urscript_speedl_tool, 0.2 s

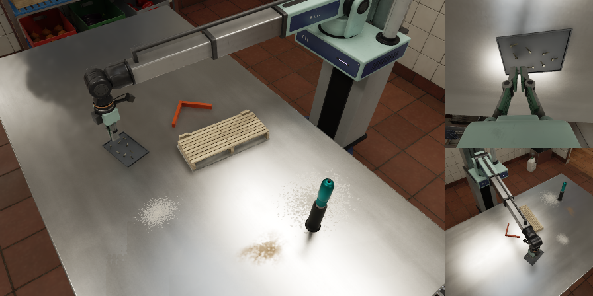R -381 927 878, -1 100 0, 70 1 -72, 6. Base. Camera 987, 0 75 66, 100 0 0

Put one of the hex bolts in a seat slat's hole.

speedl(in_tool([0.012, 0.013, 0.000, 0.01, 0.00, 1.44]), a=5)
rq_move(231)
set_base([0.000, 0.000, 0.00])
